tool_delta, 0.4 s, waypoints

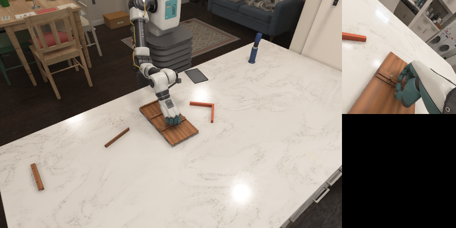R 5 807 826, 1 100 0, 54 0 -84, 0, tips 17 35 106, 19 55 108, 6 44 67, -10 42 59, -21 41 53. Base. Camera 832, -1 67 74, 100 1 0

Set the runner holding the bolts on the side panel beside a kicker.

R499500499499500500502t500498500i500503500m500500501r500499501l500500500 B500500500
